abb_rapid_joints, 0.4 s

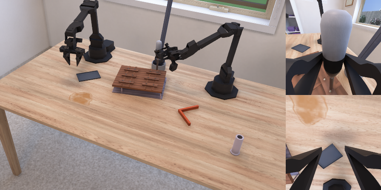R joints 11 8 93 0 79 0, 448 -396 156, 0 0 -100, 19 -98 0, 48. L joints 56 -3 125 94 53 62, 154 42 220, -36 -89 -27, -93 37 0, 36. Camera 1721 614 1085, -74 -31 -59, -42 91 4
T_ROB_R: MoveAbsJ [10.9,8.1,92.9,-0.2,79.2,0.2], vmax, fine, tool0;
T_ROB_R: g_MoveTo 48.1;
T_ROB_L: MoveAbsJ [55.9,-3.5,124.9,93.7,53.0,62.0], vmax, fine, tool0;
T_ROB_L: g_MoveTo 36.0;

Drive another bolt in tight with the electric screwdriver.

T_ROB_R: g_MoveTo 48.0;
T_ROB_L: MoveAbsJ [54.7,-3.0,125.7,93.9,54.3,60.4], vmax, fine, tool0;
T_ROB_L: g_MoveTo 26.0;
